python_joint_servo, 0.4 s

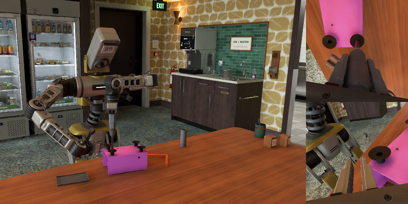R joints 76 41 -111 75 -17 89 -116, 344 -123 900, -68 70 -22, 73 68 -9, 14. L joints 100 -1 -90 73 -79 91 140, 437 -80 1020, 0 -2 -100, 91 -42 0, 32. Torso joints 406. Base. Camera 1692 -629 1411, -83 52 -20, 53 85 2
right.servo_j([1.334, 0.713, -1.938, 1.317, -0.302, 1.548, -2.033])
right.gripper.move(0.014)
left.servo_j([1.753, -0.021, -1.579, 1.278, -1.385, 1.596, 2.437])
left.gripper.move(0.032)
torso.move(0.406)
base.move(0.000, 0.000, 0.000)

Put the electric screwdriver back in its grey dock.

left.servo_j([1.820, -0.039, -1.532, 1.225, -1.334, 1.667, 2.418])
left.gripper.move(0.022)
